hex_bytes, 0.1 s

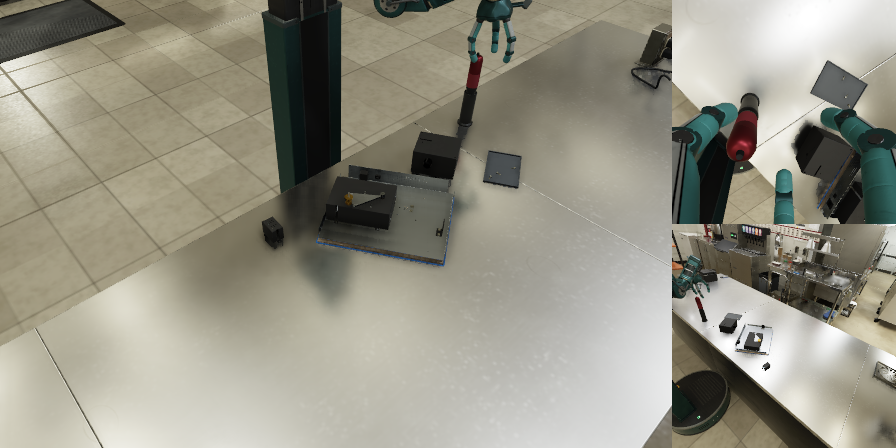R 434 678 1393, 9 98 -17, -36 -13 -92, 87, tips 0 -58 157, 42 24 158, -42 24 158. Base. Camera 932, 0 69 72, 100 0 0

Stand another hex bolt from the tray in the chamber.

87D87C8807888BF6A19B68007E37F183E8217F87C28217F8800800800
